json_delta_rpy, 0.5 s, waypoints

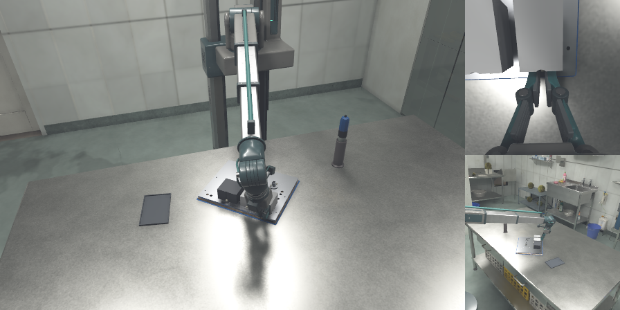R 899 -192 32, -25 22 -94, 66 75 0, 6. Base. Camera 1682 -464 831, -80 19 -57, 25 97 -4

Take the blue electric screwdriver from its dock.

{"arm": {"position": {"x": 0.1, "y": 0.0, "z": 0.0}, "grip": 0.12}}
